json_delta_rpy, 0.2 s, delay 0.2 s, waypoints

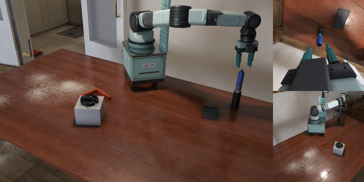R -422 392 253, -6 1 -100, 98 -17 -6, 49. Camera 419 1519 820, -21 -85 -49, -97 24 1

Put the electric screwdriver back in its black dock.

{"done": true}
